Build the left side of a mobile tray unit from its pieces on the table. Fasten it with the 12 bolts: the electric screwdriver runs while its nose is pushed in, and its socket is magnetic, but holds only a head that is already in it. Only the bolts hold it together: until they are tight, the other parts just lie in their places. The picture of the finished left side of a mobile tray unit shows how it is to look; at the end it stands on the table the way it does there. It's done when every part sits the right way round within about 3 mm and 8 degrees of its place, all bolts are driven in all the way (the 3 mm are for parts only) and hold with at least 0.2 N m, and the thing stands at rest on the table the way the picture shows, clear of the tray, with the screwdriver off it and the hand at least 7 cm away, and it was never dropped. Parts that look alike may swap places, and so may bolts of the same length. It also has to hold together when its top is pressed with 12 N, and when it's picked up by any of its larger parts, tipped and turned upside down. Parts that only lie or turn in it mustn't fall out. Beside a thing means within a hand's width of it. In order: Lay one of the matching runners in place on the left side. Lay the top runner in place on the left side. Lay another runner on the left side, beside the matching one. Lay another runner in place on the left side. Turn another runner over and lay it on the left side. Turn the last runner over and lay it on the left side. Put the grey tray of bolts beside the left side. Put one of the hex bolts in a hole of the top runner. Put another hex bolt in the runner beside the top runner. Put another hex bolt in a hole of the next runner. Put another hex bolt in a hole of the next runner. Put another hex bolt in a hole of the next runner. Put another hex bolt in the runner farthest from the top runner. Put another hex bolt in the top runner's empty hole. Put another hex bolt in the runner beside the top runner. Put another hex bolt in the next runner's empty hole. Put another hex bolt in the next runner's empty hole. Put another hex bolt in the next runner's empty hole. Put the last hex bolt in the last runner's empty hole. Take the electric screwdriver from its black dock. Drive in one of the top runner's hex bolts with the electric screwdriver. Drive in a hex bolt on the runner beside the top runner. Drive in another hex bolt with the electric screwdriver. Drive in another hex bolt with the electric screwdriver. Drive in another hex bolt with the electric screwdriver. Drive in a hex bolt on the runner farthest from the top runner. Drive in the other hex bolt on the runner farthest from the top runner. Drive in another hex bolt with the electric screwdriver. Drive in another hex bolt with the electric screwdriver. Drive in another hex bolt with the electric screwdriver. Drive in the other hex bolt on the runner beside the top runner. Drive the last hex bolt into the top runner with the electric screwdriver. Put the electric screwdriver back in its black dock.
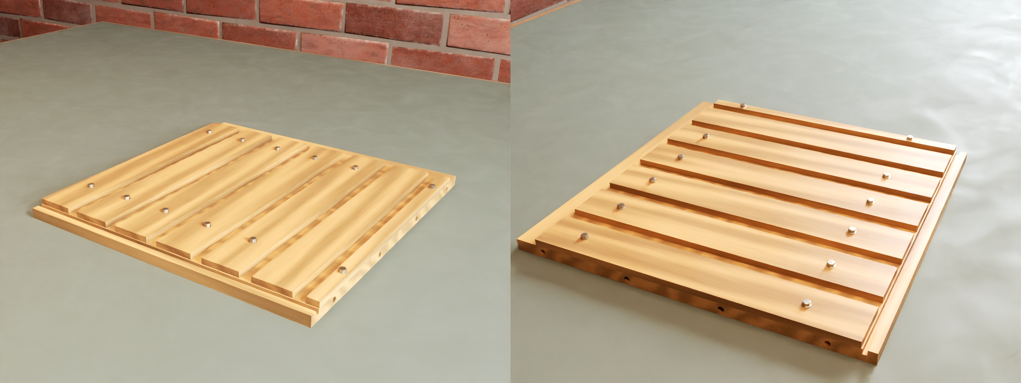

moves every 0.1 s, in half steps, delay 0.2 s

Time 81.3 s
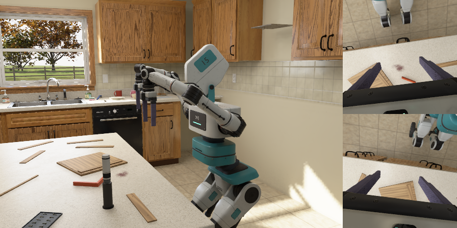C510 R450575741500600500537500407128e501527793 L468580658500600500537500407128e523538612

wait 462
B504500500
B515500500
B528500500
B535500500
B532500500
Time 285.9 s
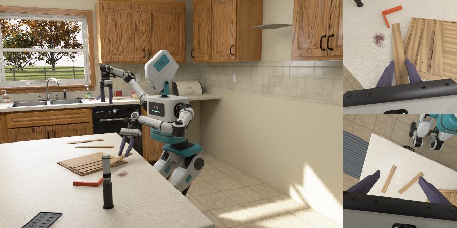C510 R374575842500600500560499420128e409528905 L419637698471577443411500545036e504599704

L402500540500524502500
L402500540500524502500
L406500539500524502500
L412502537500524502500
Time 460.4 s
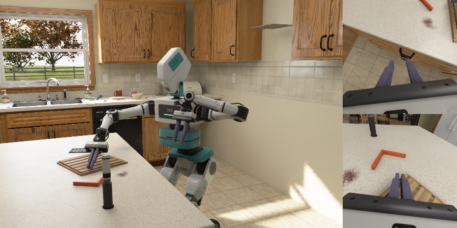C510 R384640653490554416401500512006e394591783 L506609665474591467422500562039e595571674

R500502498496500500500
R500502498490500501500
R500504500484500500500
R502504502480500500500
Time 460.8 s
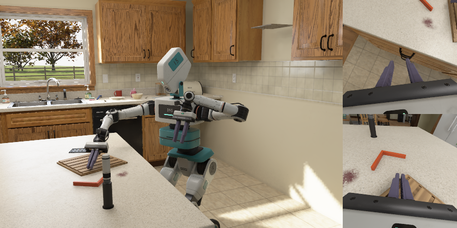C510 R384640652489550414401500512006e394592784 L506609664474591467422500562039e595571674

R502504504478500503500
R503506506480498502500
R505506505484498500500
R504508504488500499500
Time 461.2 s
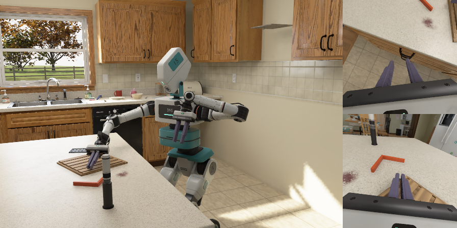C510 R384640653489535407401499512006e394604790 L506609665474591467422500562039e595571674

R502510504492500501500
hold
R502510502
hold
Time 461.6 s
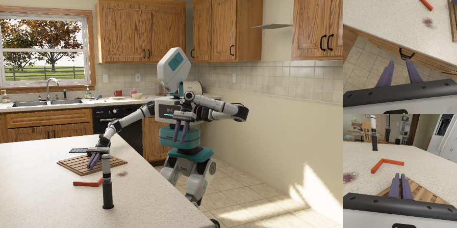C510 R384640654488527404401500512006e396612792 L506609665474591467422500562039e595571674

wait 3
R500508502
R500506502
R500494502
R500480502502500498500
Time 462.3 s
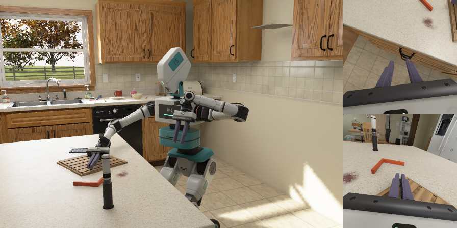C510 R384640654489528405401500512006e396611792 L506609665474591467421500562039e595571674

R495464511503504494500
R491460523507510487500
R485470540508520479500
R476488555511528471500
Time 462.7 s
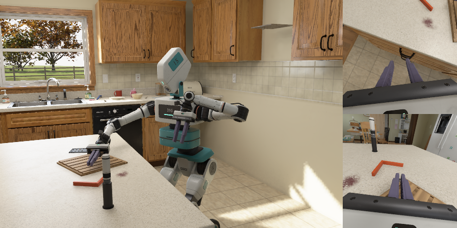C510 R383634656487531406401505516006e394607795 L506609664474591467422500562039e595571674

R469500566512534464500
R470504570512536462500
R472506572512538462500
R472508572510538463500e493494529
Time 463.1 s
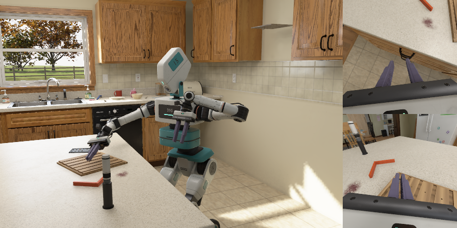C510 R378632670474544414412526540006e392610803 L506609664474591467422500562039e595571674

R470508570510538465500
R472508570508540465500
R474508570508542465500
R474508571506542465500
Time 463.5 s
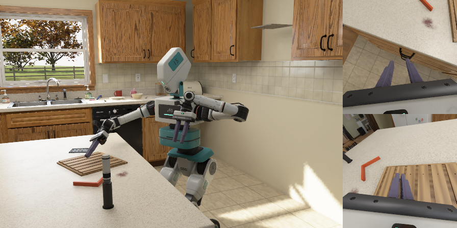C510 R372634686464558427438544565006e391609810 L506609664474591467422500562039e595571674

R476506571506542465500
R476506571506542467500
R476506569504542467500
R476506569504542467500e494484519
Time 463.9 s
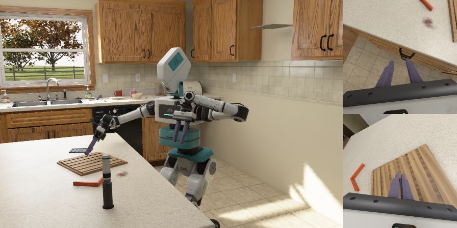C510 R367635703460571442475553581006e390607814 L506609664474591467422500562039e595571674

R478506569504544467500
R478504569504544469500
R478504569504544469500
R478504571504544469500
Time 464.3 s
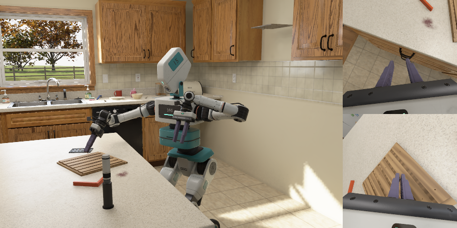C510 R362636718462582457516552584006e390605819 L506609664474591467421500562039e595571674

R478504571505544471500
R478506571505544471500
R478504571505546471500
R480504569505546471500
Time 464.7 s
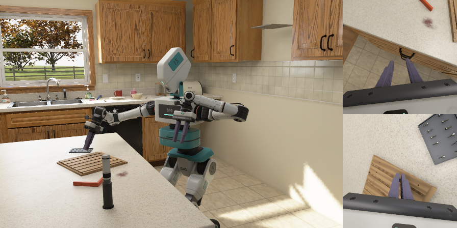C510 R357637734470591471555541573006e389602823 L506609664474591467422500562039e595571674

R482502569505544471500
R482502571505544471500
R480502573507544471500
R482502573507544471500
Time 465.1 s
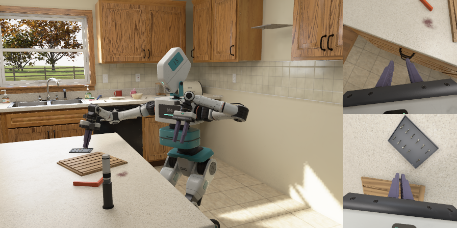C510 R353637750483597482584524549006e389600827 L506609664474591467422500562039e595571674

R485504564507540475500
R486510556508534479500
R491520539506524485500
R494530519503512492500
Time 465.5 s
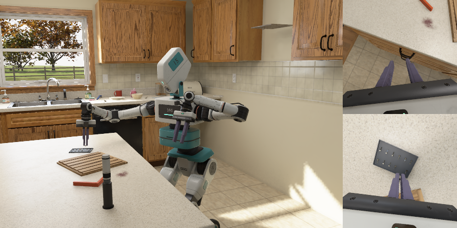C510 R349639764499600490598503521006e389599829 L506609664474591467422500562039e595571674

R497532506502504498500
R498532502
R500526502
R500518500
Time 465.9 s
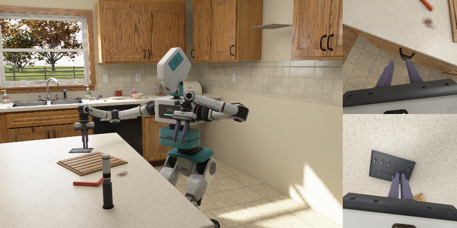C510 R349645767502600492599499516006e390600830 L506609664474591467421500562039e595571674

R500510500
R500506500
R500504500
hold
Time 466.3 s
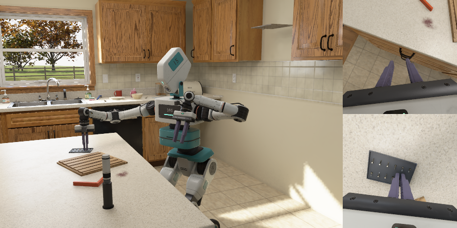C510 R349648767502600492599500516006e390601831 L506609664474591467421500562039e595571674

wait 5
R500500500500500500515
R500500500500500500505
hold
hold
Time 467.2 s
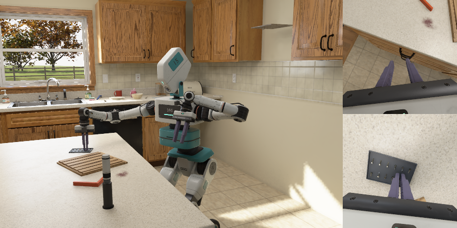C510 R349648767502600492599500516006e390601831 L506609664474591467422500562039e595571674

hold
hold
R500498500
R500492500
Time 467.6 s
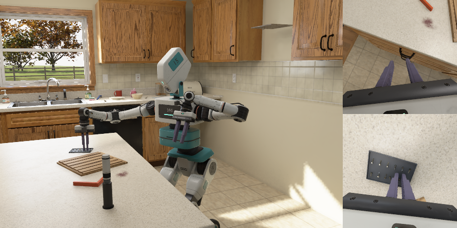C510 R349648767502600492599500516011e390601831 L506609664474591467422500562039e595571674

R500484500
R500468498
R500456498
R500454500e494476497
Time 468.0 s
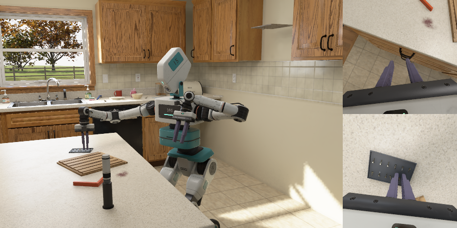C510 R349644767502600492599500516011e390600830 L506609664474591467422500562039e595571674

R500460502
R500474502
hold
hold
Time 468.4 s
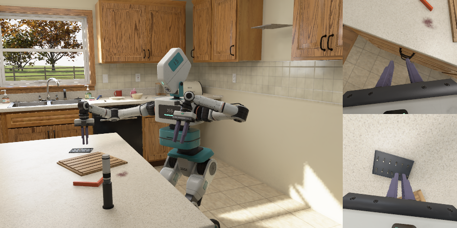C510 R349636767502600492599500516011e388596829 L506609665474591467422500562039e595571674

R500500500
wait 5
R500498502500502500500
R506492513498504498500
R513484529496504496500
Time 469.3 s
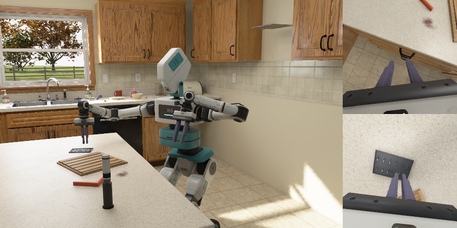C510 R349636767502600492599500515011e388596829 L506609664474591467422500562039e595571674

R524472550493506495500e513478563
R530462567493508495500
R533458577496506496500
R534458581500502500500
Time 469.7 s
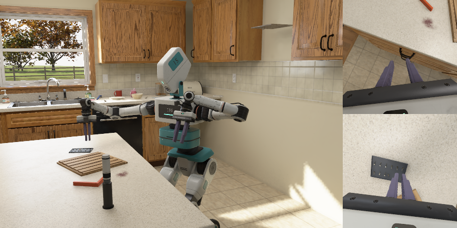C510 R353630777504599487599498510011e391591842 L506609664474591467422500562039e595570674

R532458581504496502500
R531460573506492503500
R522472554506492501500
R514482535504494500500e514486520
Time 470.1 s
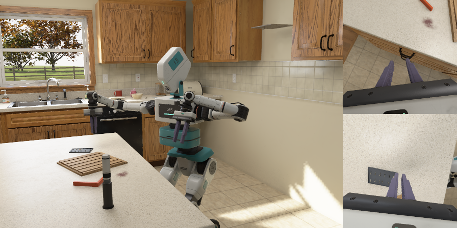C510 R360621794502599489599500512011e399580860 L506609664474591467421500562039e595570674

R506492517504496500500
R503498506502498500500
hold
hold
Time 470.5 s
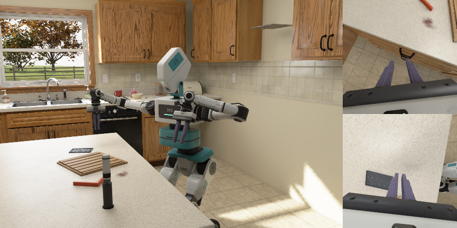C510 R362618799502600491599500515011e401578863 L506609664474591467421500562039e595571674

hold
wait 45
R497504492
R492512481498500496500
R485524461495500495500
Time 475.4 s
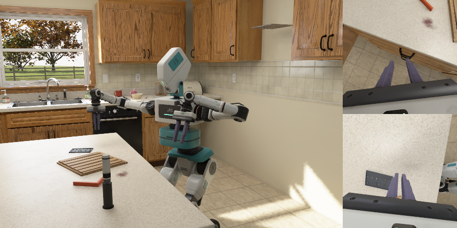C510 R362619799502600491599500515011e401579862 L506609665474591467422500562039e595571674

R477536442495500495500
R472544429495498495500e466548433
R469546423498496496500
R467548425500494502500
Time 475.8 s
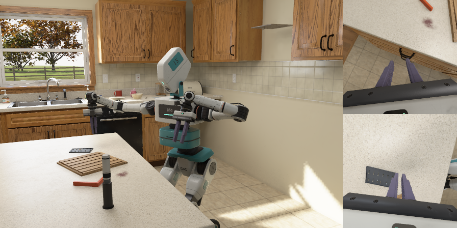C510 R357626787507599488599495516011e394588851 L506609664474591467422500562039e595570674

R467550425503494506500
R470548437505494507500
R476546452505496509500
R482538470503498508500
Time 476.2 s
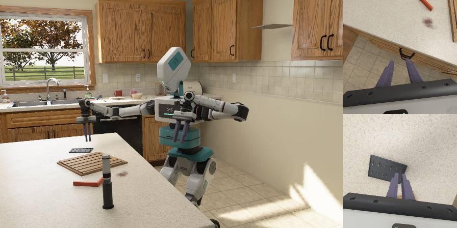C510 R351637771506599490598496521011e389596834 L506609664474591467421500562039e595570674

R490526487
R498512496
R500504500
hold
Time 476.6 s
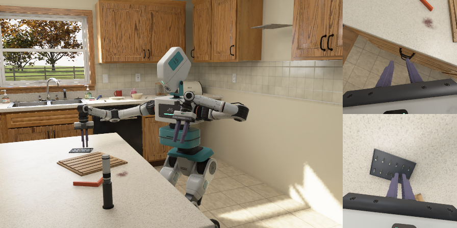C510 R348643767503600492598499521011e389598830 L506609664474591467422500562039e595570674

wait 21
R500502500
R500508500
R500514500
R502520500
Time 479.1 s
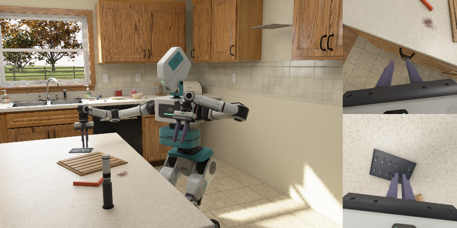C510 R348643767503600492598499521011e389598830 L506609664474591467422500562039e595570674

R502520500
R500516500
R500512500
R500508500
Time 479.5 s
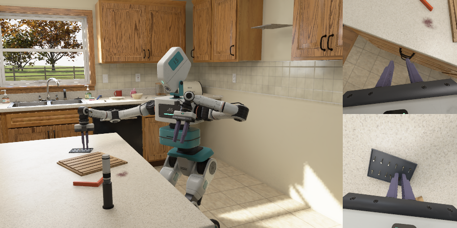C510 R349647767503600492598499521011e390600831 L506609664474591467422500562039e595570674

hold
hold
R500502500500500500489
hold
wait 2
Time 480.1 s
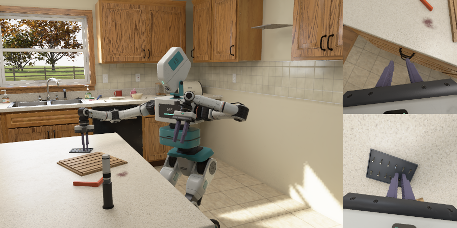C510 R349648767503600492598499521011e390600831 L506609664474591467422500562039e595570674

hold
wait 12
R500494500
R500484500
R503468490499492506500
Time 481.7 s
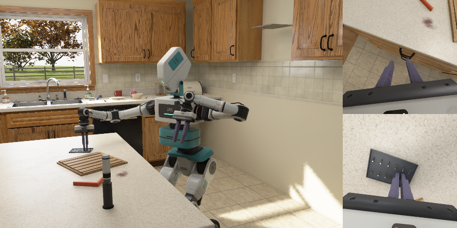C510 R349648767503600492598499521006e390600831 L506609664474591467422500562039e595570674

R509460477499482512500
R515466456500466520500
R520478433500450530500
R524486417498438536500
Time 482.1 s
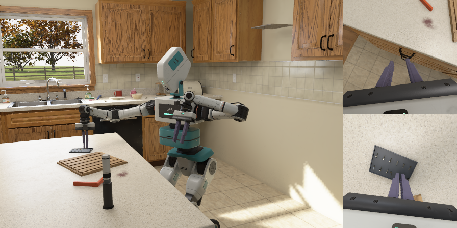C510 R350641763497600491595506531006e389598829 L506609664474591467421500562039e595570674

R528490410496434539500
R529492406495434541500
R531492404495432541500
R533492404497432541500
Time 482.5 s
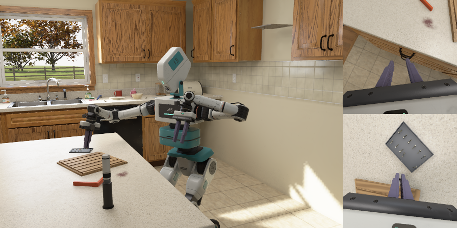C510 R355639745475595483565530570006e389600824 L506609664474591467421500562039e595570674

R533492405497434541500
R535492405496432539500
R535490405496432539500
R537490405497432541500e500504482
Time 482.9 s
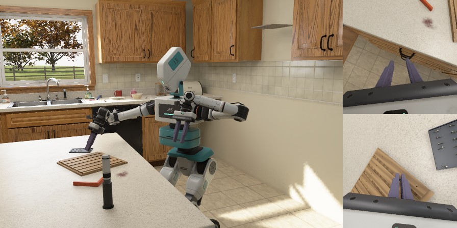C510 R363637723460584464510543590006e389603819 L506609664474591467421500562039e595570674

R539490405497434541500
R541490405495432541500
R541492407495432541500
R543492406496432539500
